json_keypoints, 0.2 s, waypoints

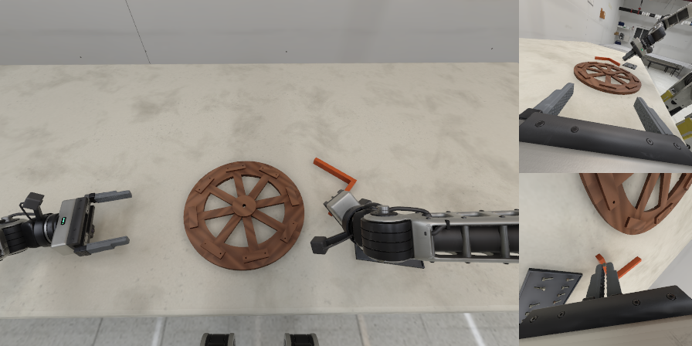R 369 -179 61, 60 0 -80, 61 64 47, 6. L 355 309 65, 27 -96 -11, -96 -27 0, 109. Base. Head 0 53. Camera 114 0 548, 60 0 -80, 0 -100 0
{"right": {"points": [296.5, -179.3, 157.2, 360.9, -187.2, 55.4, 376.9, -170.6, 67.6]}, "left": {"points": [321.8, 423.3, 77.5, 292.6, 290.8, 65.0, 416.5, 326.2, 64.6]}, "base": [0.0, 0.0, 0.000], "head": [0.001, 0.925]}

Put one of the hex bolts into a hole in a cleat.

{"right": {"points": [334.2, -149.6, 169.0, 392.4, -143.5, 63.7, 406.9, -134.6, 74.1]}, "left": {"points": [321.8, 423.3, 77.8, 292.6, 290.8, 65.3, 416.5, 326.2, 64.9]}, "base": [-0.1, 0.0, 0.000], "head": [0.000, 0.925]}
